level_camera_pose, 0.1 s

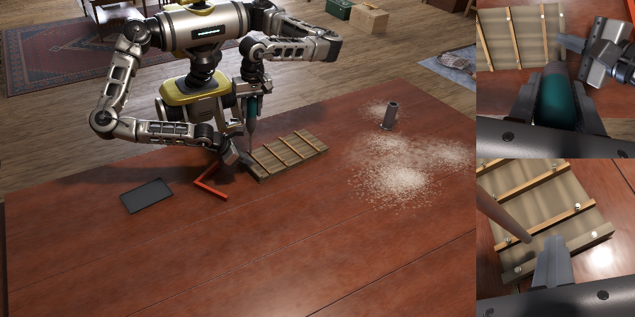R 34 835 962, 69 69 21, 30 0 -95, 0. L 38 655 986, 0 100 0, -97 0 -26, 34. Base. Camera 880, 0 65 76, 100 1 0
R508709490569569521530500405000 L509664496500600500403500474034 B500500500

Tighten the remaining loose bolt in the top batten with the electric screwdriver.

R508710491568570522530501405000 L504664498500600500403500474000
